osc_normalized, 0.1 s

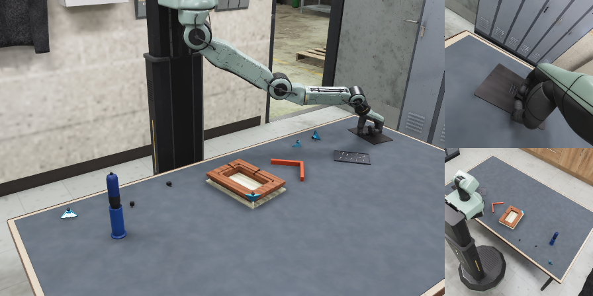R 445 712 1, -4 5 -100, 22 98 4, 8, tips 22 37 129, 24 76 130, 8 52 89, -13 49 80. Base. Camera 1565 -898 836, -74 51 -44, 56 83 1

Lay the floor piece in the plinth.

[0.000, 0.000, 0.000, 0.000, 0.000, 0.000, 0.85, 0.000, 0.000, 0.000, 0.000, 0.000, 0.000, 0.000, 0.000, 0.000, 0.000, 0.000, 0.000, 0.000, 0.000, 0.000]
